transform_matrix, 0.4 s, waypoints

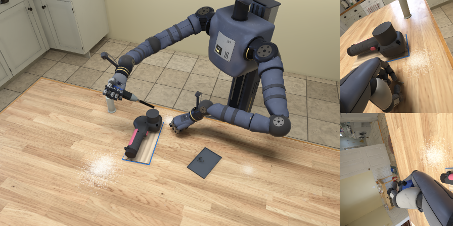R 760 62 338, 34 87 35, 67 4 -74, 0, tips 37 64 102, 20 37 70, 6 36 70, -9 34 69, -23 32 68. L 464 121 14, -6 -18 -98, -89 45 -3, 3, tips 17 -34 107, 18 -60 108, 6 -43 74, -10 -40 66, -21 -39 60. Base. Camera 992 856 1016, -38 -60 -70, -84 53 0
right matrix: 0.659 0.673 0.336 0.760 -0.484 0.036 0.874 0.062 0.577 -0.739 0.349 0.338; gripper: 0.000; thumb: 0.037 0.064 0.102; index: 0.020 0.037 0.070; middle: 0.006 0.036 0.070; ring: -0.009 0.034 0.069; little: -0.023 0.032 0.068
left matrix: -0.443 -0.895 -0.059 0.464 -0.877 0.446 -0.179 0.121 0.186 -0.027 -0.982 0.014; gripper: 0.003; thumb: 0.017 -0.034 0.107; index: 0.018 -0.060 0.108; middle: 0.006 -0.043 0.074; ring: -0.010 -0.040 0.066; little: -0.021 -0.039 0.060
base: 0.000 0.000 0.000

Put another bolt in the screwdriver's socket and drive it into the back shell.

right matrix: 0.662 0.668 0.338 0.760 -0.482 0.034 0.876 0.062 0.574 -0.743 0.344 0.339; thumb: 0.034 0.074 0.096; index: 0.020 0.042 0.052; middle: 0.006 0.044 0.051; ring: -0.009 0.042 0.047; little: -0.022 0.038 0.046
left matrix: -0.810 -0.571 -0.137 0.467 -0.556 0.821 -0.134 0.116 0.189 -0.032 -0.982 0.008
